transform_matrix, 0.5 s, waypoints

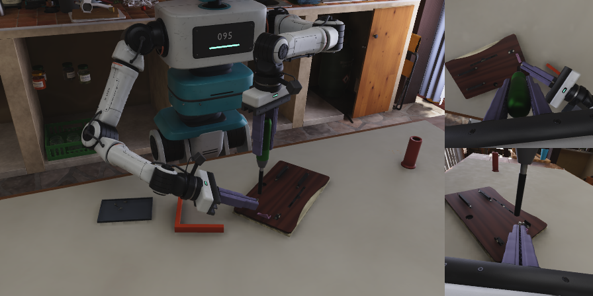R 498 -70 54, 23 89 -40, 97 -26 0, 2. L 493 -48 228, 0 0 -100, 34 -94 0, 32. Base. Camera 1269 -531 774, -77 37 -52, 42 91 2
right matrix: 0.104 0.967 0.234 0.498 0.388 -0.256 0.885 -0.070 0.916 -0.001 -0.402 0.054; gripper: 0.002
left matrix: 0.940 0.341 0.001 0.493 0.341 -0.940 0.000 -0.048 0.001 0.000 -1.000 0.228; gripper: 0.032
base: 0.000 0.000 0.000

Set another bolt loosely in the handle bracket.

right matrix: 0.107 0.966 0.235 0.500 0.390 -0.258 0.884 -0.063 0.915 -0.003 -0.404 0.054; gripper: 0.000
left matrix: 0.939 0.343 0.002 0.494 0.343 -0.939 0.000 -0.048 0.002 0.001 -1.000 0.228; gripper: 0.000
